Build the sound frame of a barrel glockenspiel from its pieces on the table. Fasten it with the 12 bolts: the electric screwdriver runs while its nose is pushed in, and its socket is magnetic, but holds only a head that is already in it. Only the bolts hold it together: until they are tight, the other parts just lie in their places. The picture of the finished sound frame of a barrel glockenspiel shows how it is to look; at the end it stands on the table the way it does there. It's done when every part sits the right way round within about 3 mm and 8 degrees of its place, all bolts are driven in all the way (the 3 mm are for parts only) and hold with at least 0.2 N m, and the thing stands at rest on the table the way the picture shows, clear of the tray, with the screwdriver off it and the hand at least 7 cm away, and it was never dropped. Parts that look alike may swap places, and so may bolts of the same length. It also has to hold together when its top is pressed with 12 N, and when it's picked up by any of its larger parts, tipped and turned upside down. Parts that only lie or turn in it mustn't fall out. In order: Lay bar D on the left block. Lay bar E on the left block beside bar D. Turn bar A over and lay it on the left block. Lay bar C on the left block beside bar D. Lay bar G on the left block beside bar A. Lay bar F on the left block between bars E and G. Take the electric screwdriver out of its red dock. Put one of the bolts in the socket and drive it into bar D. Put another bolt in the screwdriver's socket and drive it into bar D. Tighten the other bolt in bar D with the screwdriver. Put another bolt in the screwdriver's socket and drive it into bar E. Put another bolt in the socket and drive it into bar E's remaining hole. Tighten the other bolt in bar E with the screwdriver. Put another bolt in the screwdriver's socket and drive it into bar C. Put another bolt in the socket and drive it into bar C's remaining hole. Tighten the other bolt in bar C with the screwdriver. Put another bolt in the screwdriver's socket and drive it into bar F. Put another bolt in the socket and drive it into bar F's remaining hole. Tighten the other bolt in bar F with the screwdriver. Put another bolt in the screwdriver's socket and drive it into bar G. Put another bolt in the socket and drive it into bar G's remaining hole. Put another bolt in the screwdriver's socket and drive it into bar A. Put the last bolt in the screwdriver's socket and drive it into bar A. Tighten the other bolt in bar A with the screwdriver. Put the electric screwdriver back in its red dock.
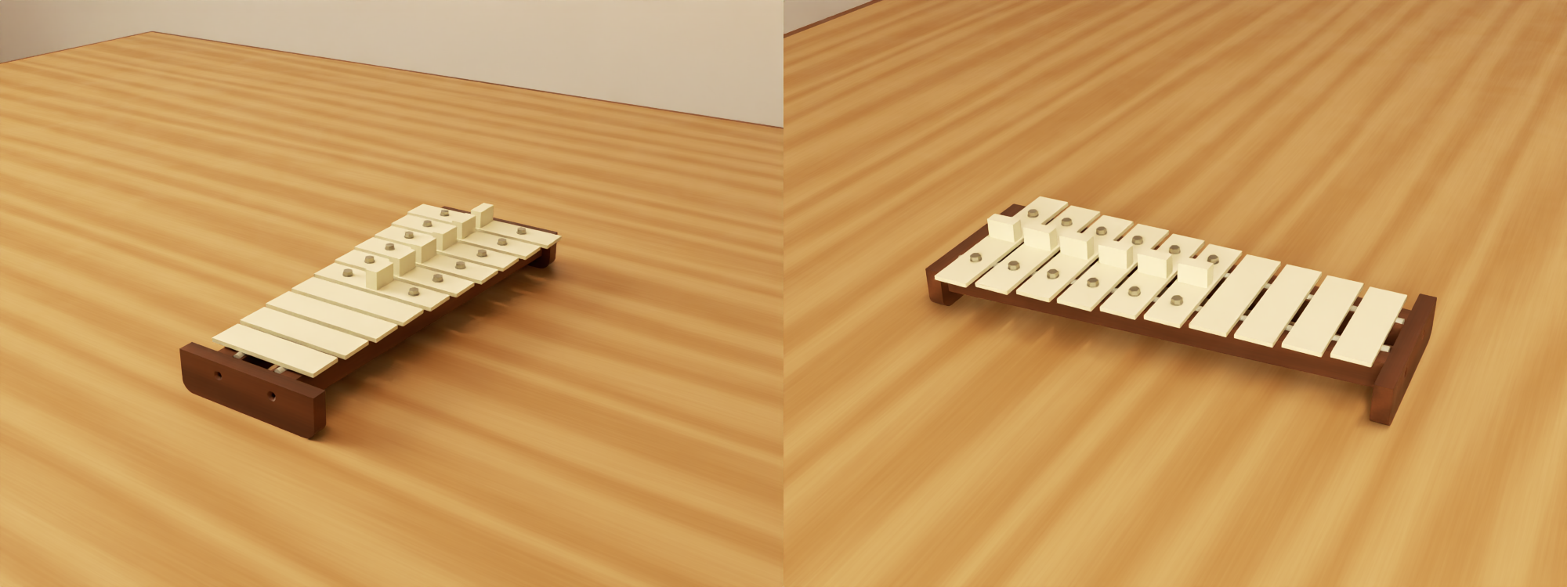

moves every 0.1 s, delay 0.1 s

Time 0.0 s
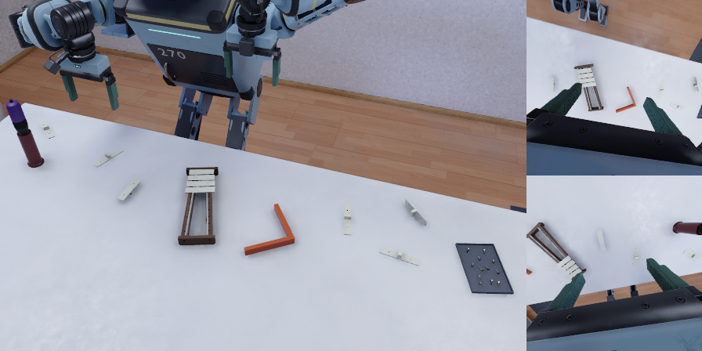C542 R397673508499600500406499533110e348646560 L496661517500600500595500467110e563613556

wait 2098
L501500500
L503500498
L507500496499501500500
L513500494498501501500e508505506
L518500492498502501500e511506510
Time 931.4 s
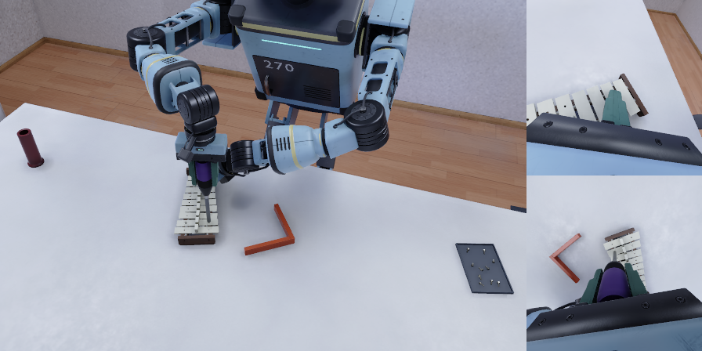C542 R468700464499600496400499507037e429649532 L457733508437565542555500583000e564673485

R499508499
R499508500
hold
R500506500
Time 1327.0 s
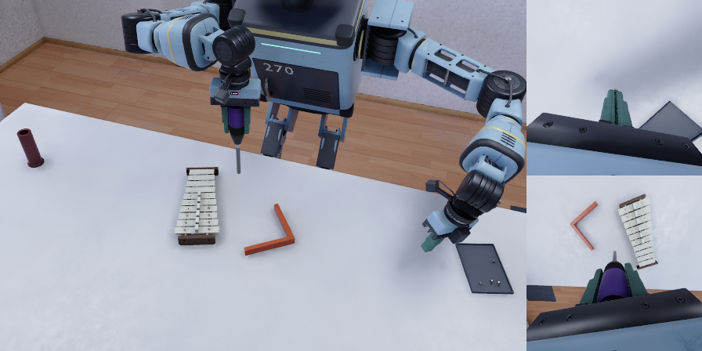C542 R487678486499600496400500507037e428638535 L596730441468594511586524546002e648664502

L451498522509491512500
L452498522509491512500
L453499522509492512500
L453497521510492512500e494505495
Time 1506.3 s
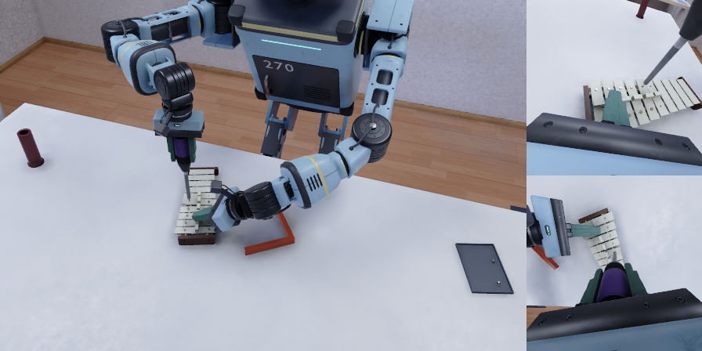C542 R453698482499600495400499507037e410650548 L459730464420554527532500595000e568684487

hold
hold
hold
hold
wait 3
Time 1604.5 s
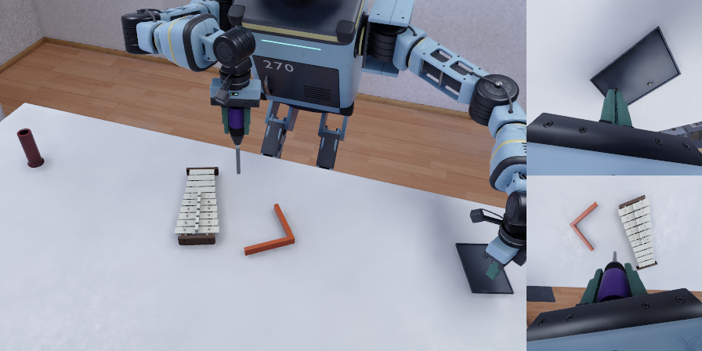C542 R487679486499600495400499507037e428638535 L632732423494600502577504563002e642662497

L453496522505495512500
L450496523506494513500
L448498523506494513500
L449498523506495513500e503500503
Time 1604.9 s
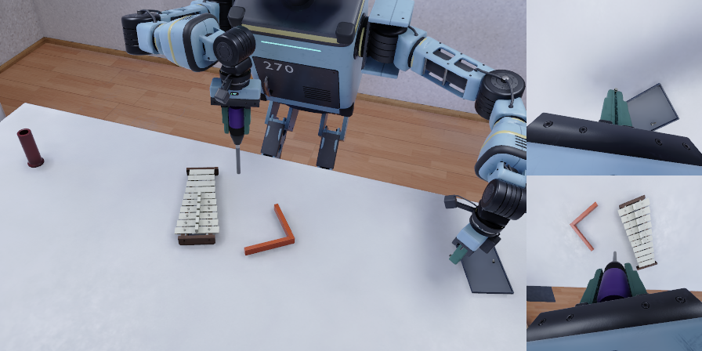C542 R487678486499600495400499507037e428639535 L610731433476597508571512570002e646662501

L449498523507495513500
L450498523507495513500
L450498524507495513500
L451495522507495513500
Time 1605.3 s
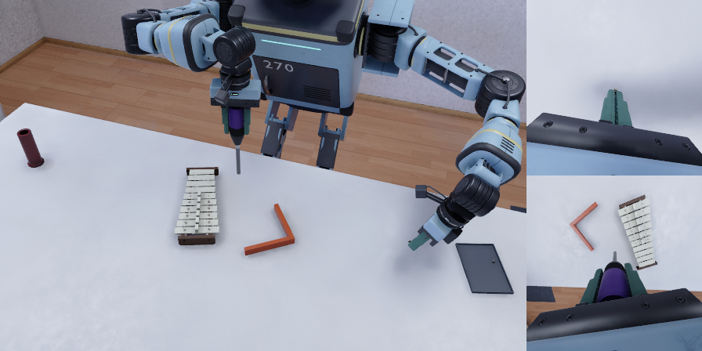C542 R487679486499600495400499507037e428638535 L588730443457589515562517576002e646663501

L450496522507495513500e497503498
L449496523508495512500
L449496523508495512500
L451497523508496512500
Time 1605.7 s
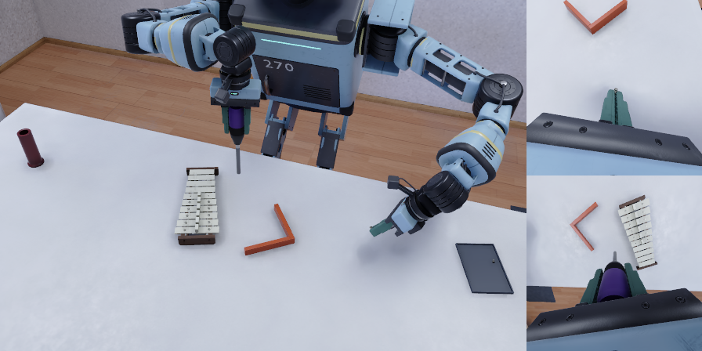C542 R487679486499600495400499507037e428638535 L565728452440577520552519583002e644666500

L451497523508496512500
L451496523508496512500e490509493
L451496522508496512500
L451496522508497512500
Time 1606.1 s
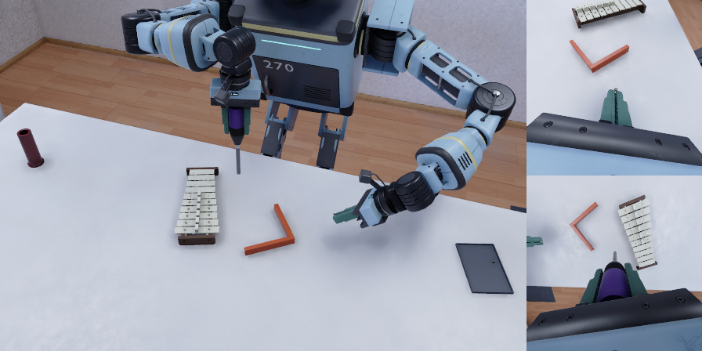C542 R487679486499600495400499507037e428638535 L543726462426562525544517588002e640670497

L451496522509497511500
L452495522509497511500e482515492
L453495522509497512500
L452495523509497512500
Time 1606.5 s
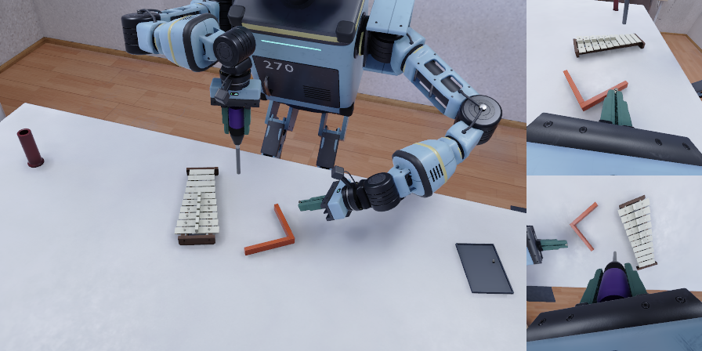C542 R487679486499600495400499507037e428638535 L522724472415545529538512592002e632678494

L452495522509497511500
L453495521509498511500e474532501
L455495521509498511500e473538505
L459496519508498510500
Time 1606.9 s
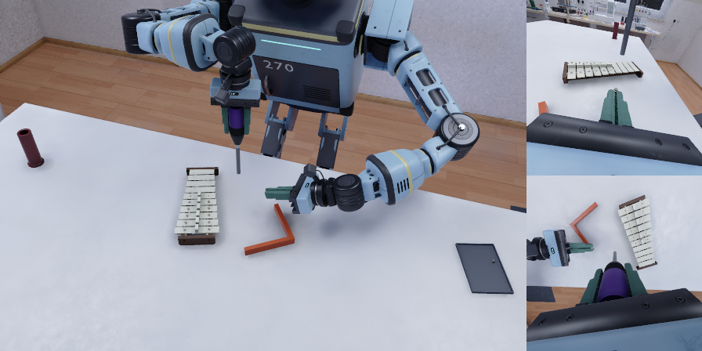C542 R487679486499600495400499507037e428638535 L500722481408526531533505594002e620692493

L465497517507499508500e474531508
L473497513505499506500
L482499508504499504500
L489499504503500503500
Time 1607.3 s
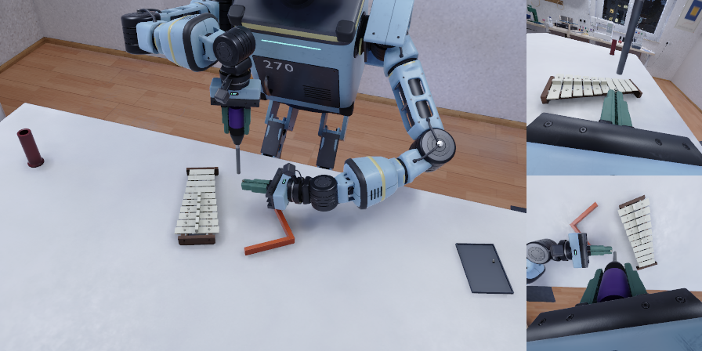C542 R487679486499600495400499507037e428638535 L488721487406514531532500595002e611702496

L495499502
hold
hold
hold
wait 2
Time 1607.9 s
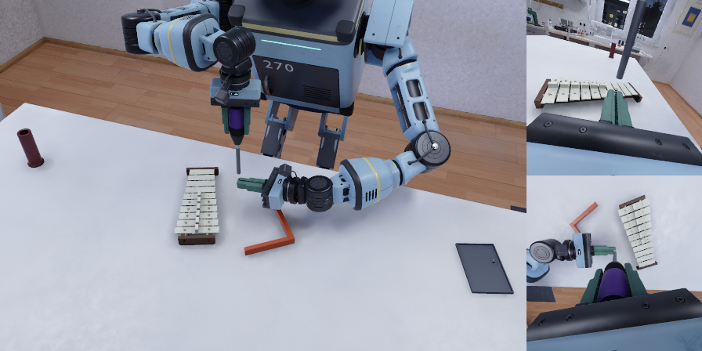C542 R487679486499600495400499507037e428638535 L486721487406512532532499595002e610703496

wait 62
R500502500
R500507500
R500510501
R500510501
R500508500
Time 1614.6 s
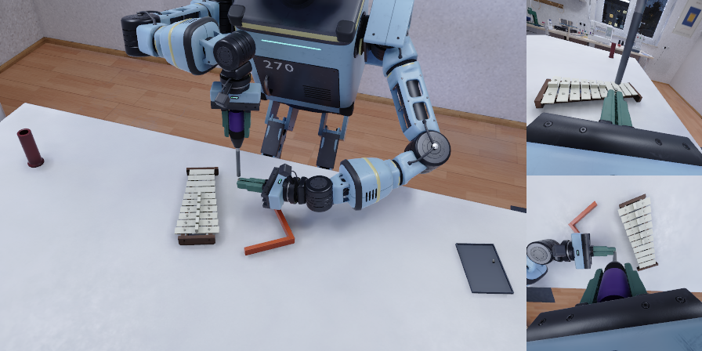C542 R487682486499600495400499507037e427640535 L486721487406512532532499595002e610703496

R500506500
R501504500
R501505500 L500498500
R501506500
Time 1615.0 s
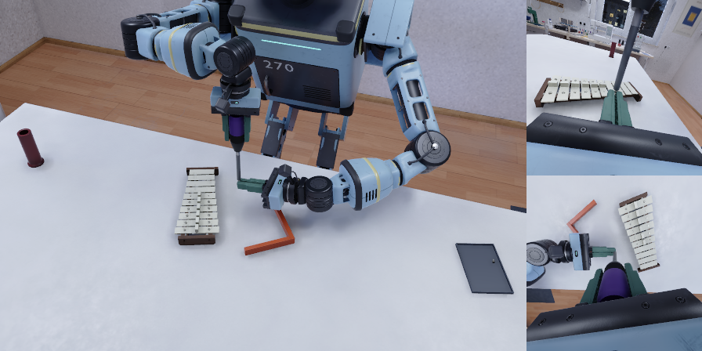C542 R487684486499600495400499507037e427641534 L487722487406513532532499595002e610703496

R500507500
R500506500
hold
R500500500
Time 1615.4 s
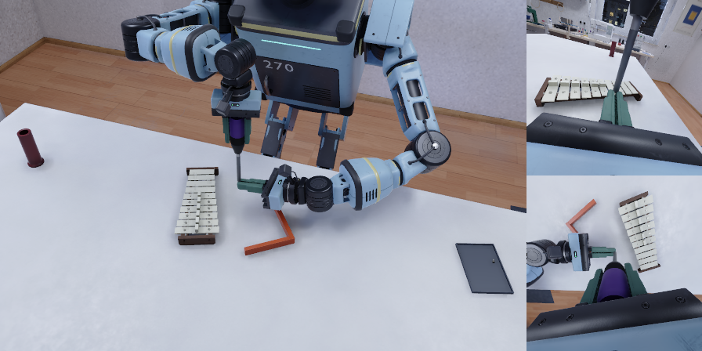C542 R487686486499600495400499507037e427642534 L487722487406513532532499595002e610702496

R500496500
R500497500
R500499501
hold
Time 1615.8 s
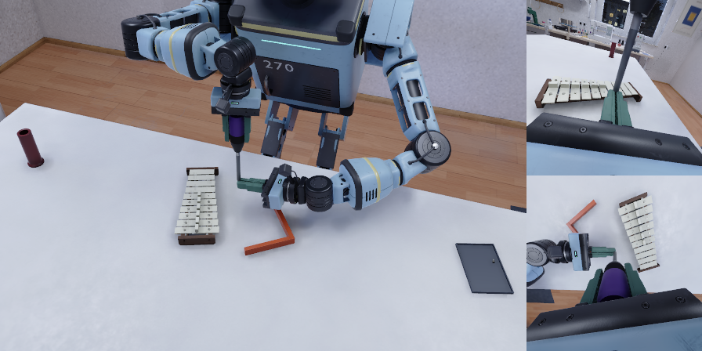C542 R487684486499600495400499507037e427641534 L486721487406512532532499595001e610702496

hold
hold
hold
hold
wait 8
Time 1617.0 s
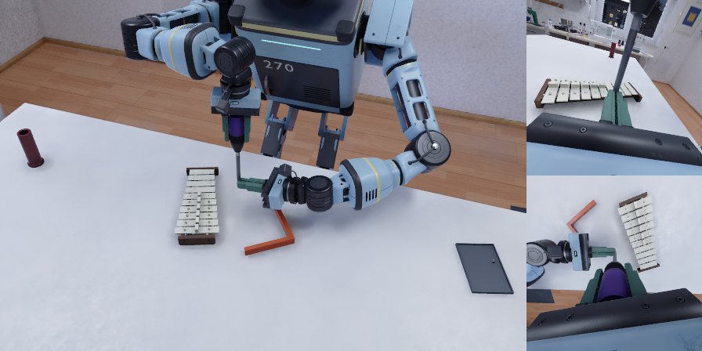C542 R487684486499600495400499507037e427641535 L486721487406512532532499595001e610703496

hold
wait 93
L500500500500500500516
hold
hold
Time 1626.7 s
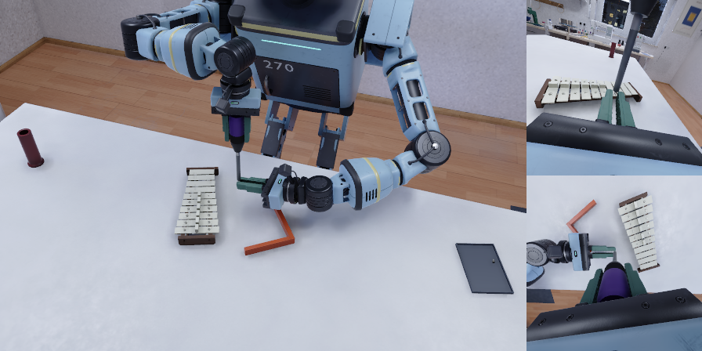C542 R487685486499600495400499507037e427642535 L486721487406512532532499595017e610702496

hold
L503501500
L507501498
R498498500 L507500492499500498500
R494498502 L500499483497500493500
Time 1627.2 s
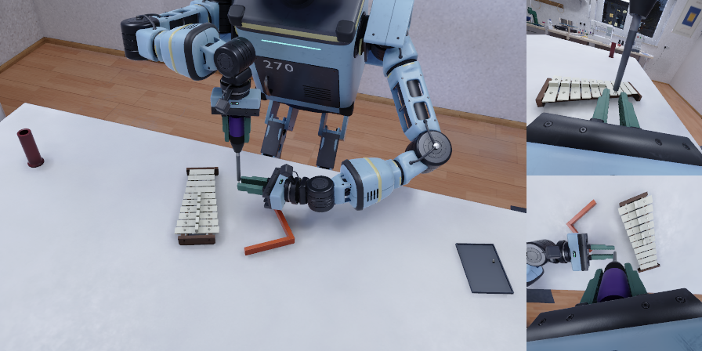C542 R487685486499600495400499507037e427642535 L488721486406513532532499595017e611702496

R489498504 L489499476495500487500
R482500504 L477500475494500484500
R475504504 L467503478494500483500
R468509503 L459505485495500485500
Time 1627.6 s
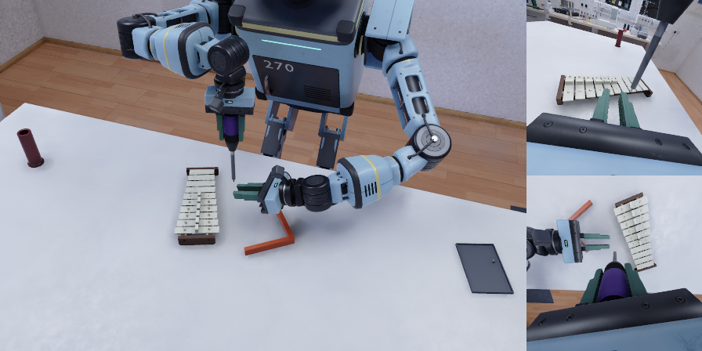C542 R481685487499600495400499507037e421643538 L482721476411533530532500595017e599688486

R466512503 L456506491495500487483
R470512503 L458507493496500489500
R479512501499500500500 L467508494496499492500e457485500
R490514500 L479510497497499495500
